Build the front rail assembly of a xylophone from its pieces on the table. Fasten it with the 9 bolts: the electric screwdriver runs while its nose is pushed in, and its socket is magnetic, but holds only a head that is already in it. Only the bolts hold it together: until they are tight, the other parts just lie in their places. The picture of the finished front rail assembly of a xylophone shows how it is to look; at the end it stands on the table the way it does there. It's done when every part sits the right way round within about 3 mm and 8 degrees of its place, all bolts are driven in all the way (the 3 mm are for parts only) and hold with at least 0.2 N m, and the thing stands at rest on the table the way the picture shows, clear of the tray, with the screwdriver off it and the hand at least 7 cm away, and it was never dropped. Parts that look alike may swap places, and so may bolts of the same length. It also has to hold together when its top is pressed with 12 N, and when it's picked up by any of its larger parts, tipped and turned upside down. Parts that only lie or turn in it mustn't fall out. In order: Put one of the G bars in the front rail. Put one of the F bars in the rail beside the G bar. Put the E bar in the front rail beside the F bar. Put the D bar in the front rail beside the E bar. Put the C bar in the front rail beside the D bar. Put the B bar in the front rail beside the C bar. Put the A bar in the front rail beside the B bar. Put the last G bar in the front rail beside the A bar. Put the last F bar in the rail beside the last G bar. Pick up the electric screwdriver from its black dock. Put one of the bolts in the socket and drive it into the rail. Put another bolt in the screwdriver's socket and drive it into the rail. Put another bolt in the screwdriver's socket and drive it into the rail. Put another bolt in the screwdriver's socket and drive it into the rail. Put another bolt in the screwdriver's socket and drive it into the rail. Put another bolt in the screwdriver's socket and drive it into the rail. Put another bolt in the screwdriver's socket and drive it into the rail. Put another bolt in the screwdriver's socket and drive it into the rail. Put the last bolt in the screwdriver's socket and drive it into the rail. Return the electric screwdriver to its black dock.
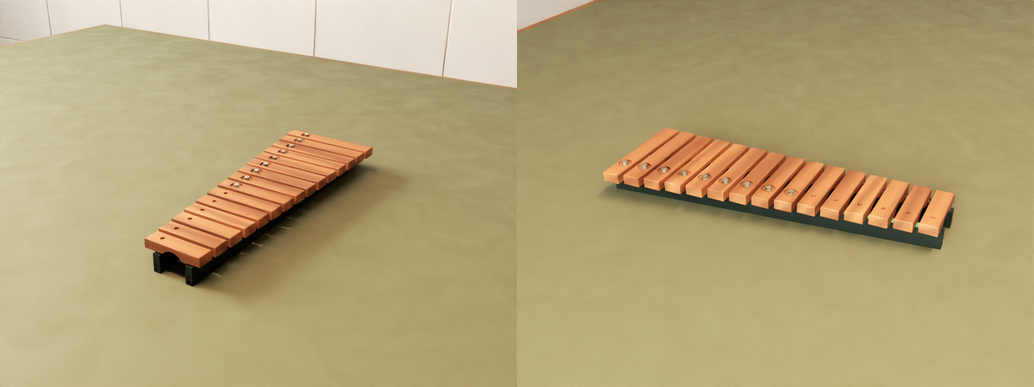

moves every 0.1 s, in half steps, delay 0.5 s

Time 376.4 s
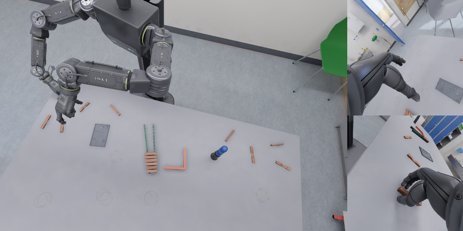C567 R327779406500600500580500440026t512520604i520559605m505559605r492533555l482533550e332685466 L406672321500600500553499585080t513511603i520411604m505411605r492466555l482467550e494638340

Rt500503500i500496500
Rt500503500i500496500m500495500
Rt500503500i500496500m500495500
Rt500503500i500496500m500495500
Rt500503500i500496500m500495500
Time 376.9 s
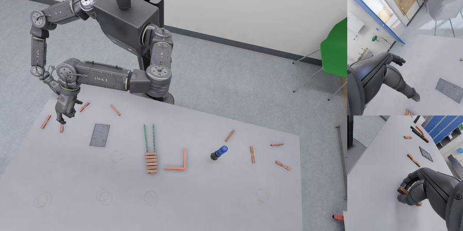C567 R327779406500600500580500440019t513523604i520555605m505555605r492533555l482533550e332685466 L406672321500600501553499585080t513511603i520411604m505411605r492466555l482467550e494638340

Rt500504500i500495500m500495500
Rt500499500i500495500m500500499
Rt500503499i500499499m500498498
Rt501509497i499497498m500496497r500501499l500500499
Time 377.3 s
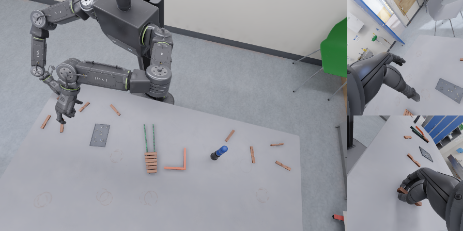C567 R327779406500600500580500440011t513527604i520550605m505550605r492533555l482533550e332685466 L406672321500600501553499585080t513511603i520411604m505411605r492466555l482467550e494638340

Rt501516495i499496497m500493497r500500497l501500498
Ri499495498
R502496501r500500498l501500498
Rt501513496i498494498m499493497r500500498l500500498
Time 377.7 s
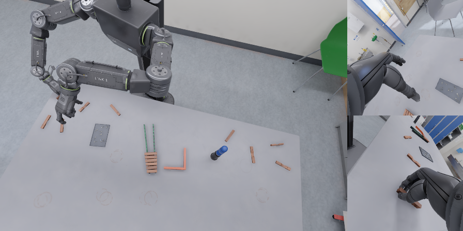C567 R327779406500600500580500440006t513528605i520547606m505546606r492533555l482533550e332685466 L406672321500600501553499585080t513511603i520411604m505411605r492466555l482467550e494638340

Rr500500498
Rr500500498l500500498
Rr500500498
Rr500500498l501501498
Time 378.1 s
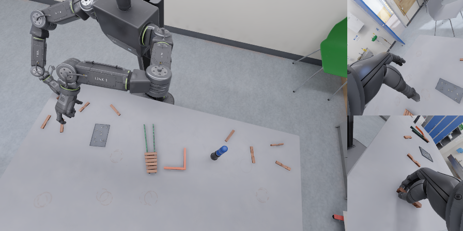C567 R327779406500600500580500440005t513529604i520547605m506546605r492534553l482533549e332685466 L406672321500600501553499585080t513511603i520411604m505411605r492466555l482467550e494638340

Rr500501498
Rl500501498
hold
Rr500501499
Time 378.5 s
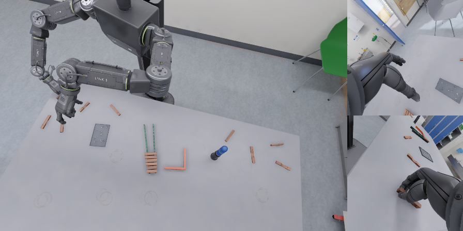C567 R327779406500600500580500440004t513529604i519547605m506546605r492533551l482533546e331685466 L406672322500600500553499585080t513511603i520411604m505411605r492466555l482467550e494638340

Rl500501499
hold
Rr499501499
hold
Ri500494498
Rr500501500
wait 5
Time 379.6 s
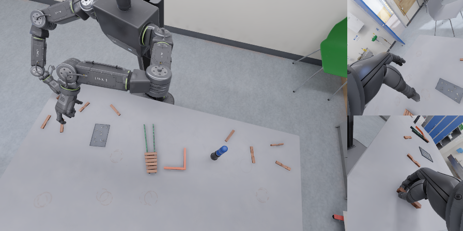C567 R327779406500600500580500440004t513529604i519547605m506546605r491536547l482535543e331685466 L406672321500600500553499585080t513511603i520411604m505411605r492466555l482467550e494638340

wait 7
R502496500 Lt500499500i500501500m500501500
R502480500 L504490507504502499500e497488505
R504460499 L504478515509506496500t500498501i500503501m500502500e496472509
R516438498501494504500 L505462526515510492500t500497501m500503500e492458517
R531422492502488508500 L507450535520512489500t500495501i500505501m500502500e488450519
R555422482503478514500 L509448541524514488500t500495501i500502500e486448524
R574428473506470517500 L509450543528516487500t500488502i500505501m500504500r500500499l500500499e484444527
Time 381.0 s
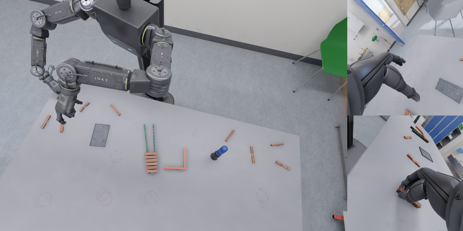C567 R327779406500600500580500440004t513529604i520547605m506546605r491536547l482535543e331685466 L406672321500600501553499585080t513511603i520411604m505411605r492466555l482467550e494638340

R583440470507464521500 L507462542528516487500t500478502i500509502m500510501r500500497l501500498e483448529
R585446468509462520500 L507472542528516487500t501474500i500513502m500513500e480452528
R585450470510462522500 L507488542528516487500t501473498i499514501m500514500l501500498e481464523
R588450471510462522500 L507502542528516487500t501482496i499511499m500510499r500500498l501500498e482474517
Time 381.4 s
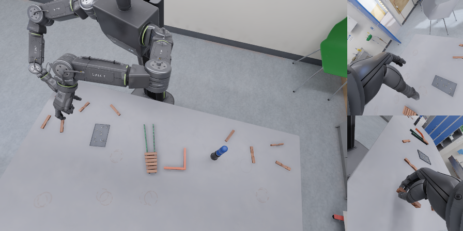C567 R329770406498600501582502442004t513529604i520547605m506546605r491536547l482535543e330679470 L406667325504600508557491582080t513507604i520415605m505413605r492466555l482467550e494632343

R588450473508462523500 L507522542528518487500t499515499i501498498m500501500r500500502l500500502e480490509
R588450473507462521500 L505540542528518487500t499517500i501499498m500502500r500500502l500500501e480500503
R588450473507462521500 L505560544528516487500t499519501i501495499m500498500e479504499
R590450473509464520500 L505576544526516487500t500505500i500501500m500502500r500500502l500500501e477504500
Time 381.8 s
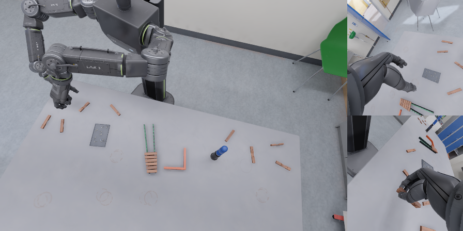C567 R341759401486599503590514459004t513529604i520547605m506546605r491536547l482535543e329670467 L408660333514596523563474573052t513488606i520424607m505422606r492466553l482467549e491623348

R591450475510464522500 L509588541526514487500t500502500i501500500m500501500e475506500
R591450475510462522500 L509592537524514488500t500498500i500502500m500502500r500500501e474514494
R590448473508462523500 L509594535522512490500t500495500
R590446471507462521500 L507594533518512491500t501487499i499505500m500505499r500500498l500500499
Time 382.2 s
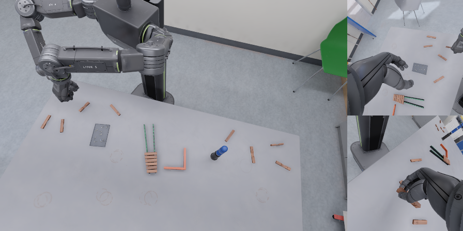C567 R356750396472596503594528482004t513529604i520547605m506546605r491536547l482535543e329664457 L408662341524590536567457561043t513485605i520430606m505429605r492466554l482467549e489620350

R589448469507462521500e561458402 L504594532518510491500t501478496i499510499m500510498l500500498e472548478
R587448469509462520500t502513496 L504594530516510492500t502475493i499513498m500513497r500500497l501500498
R588450471510462522500 L503596528516510492500t499506501i500501500m500500501r500500501l500500501
R588448473508464523500t502513495 L503598526516510492500t499513503i501497501m500497502e468558481
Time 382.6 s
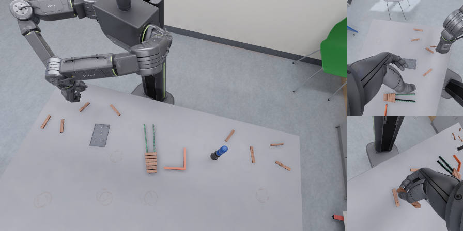C567 R371742391459591500591541504004t513529604i520547605m506546605r491536547l482535543e333657442 L409676348535581547568444547047t513491605i520431605m505431605r492466556l482467550e485621350

R589448475508464523500 L503594526515510494500i501495501m500495502
R586448474507462521500e599458427 L503584526513508495500
R582452475507464521500e610446437 L504568522509506496500t500502500
R575456477507466519500e615438450 L504550515507504496500
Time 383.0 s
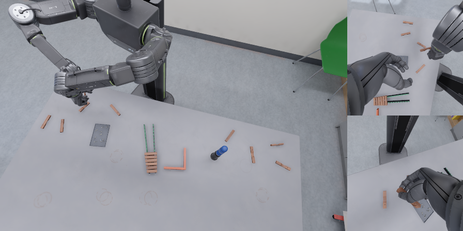C567 R384734386450586495583550524004t513529604i520547605m506546605r491536547l482535543e343649425 L410690353542574552567436537025t513475603i519437605m505438604r492466554l482467549e481628346

R554470486505476513500t501512496 L502530510
Li500501500
R508494500
L499500502500500500500
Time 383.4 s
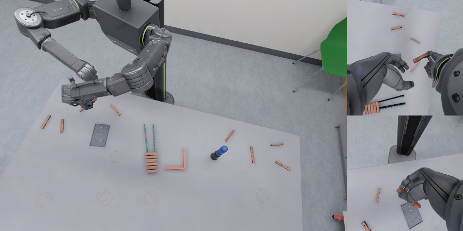C567 R400724381440578485566560546004t514529604i520547605m506546605r491536547l482535543e358643411 L411709358549566557566429525034t513483605i520437605m505437605r492466555l482467550e476638343

hold
hold
hold
hold
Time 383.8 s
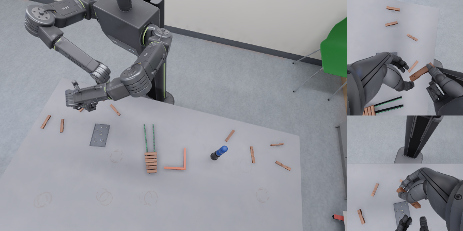C567 R410718377436573478552563557004t514529604i520547605m506546605r491536547l482535543e374634404 L411715359552563558565427521034t513484605i520437605m505437605r492466555l482467550e473642342

hold
hold
hold
hold
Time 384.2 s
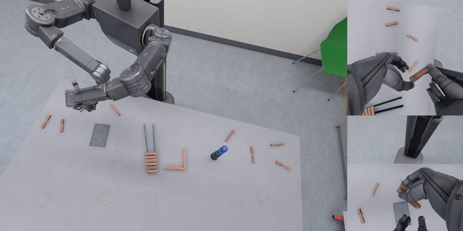C567 R410718377436573478552563558004t514529604i520547605m506546605r491536547l482535543e374634404 L411715359552563558565427521034t513484605i520438605m505437605r492466555l482467550e474642342

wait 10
L501502506498502500500
L509510512495506503500
L515518519493508506500
L520522522493508506500
L521524524497506505500
L518522520499504502500
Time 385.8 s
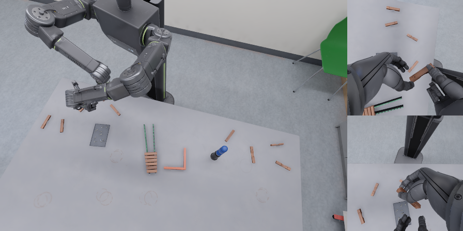C567 R410718377436573478552563558004t514529604i520547605m506546605r491536547l482535543e374634404 L411715359551563558565427521034t513484605i520438605m505437605r492466555l482467550e474642342

L512516515e500500500
hold
L501502506
L501500504
